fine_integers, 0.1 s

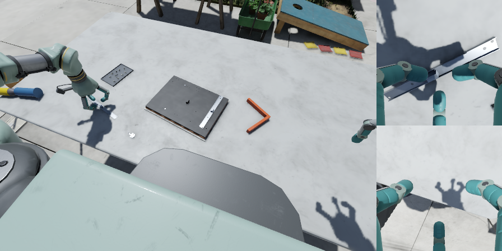R 383 -343 1029, -1 0 -100, -16 -99 0, 79, tips 0 -48 146, 41 24 146, -41 24 146. L 400 582 784, 0 -1 -100, 30 95 -1, 35, tips 0 27 133, 22 -13 132, -21 -12 133. Base. Head 20 59. Camera 89 24 1377, 49 18 -85, 34 -94 0
38338,-34316,102881,-31295,2548,98,7942,0,-4783,14644,4123,2414,14646,-4126,2359,14633,40023,58192,78357,4742,31049,-91,3489,0,2690,13273,2155,-1257,13233,-2131,-1205,13258,0,0,0,3476,10214

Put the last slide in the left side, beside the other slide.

38336,-34305,102886,-31295,2552,100,7980,0,-4724,14687,4183,2434,14609,-4129,2422,14598,40014,58218,76839,4749,31041,-87,2350,0,2374,13025,1153,-706,12734,-1127,-659,12759,-3,7,3,3452,10214
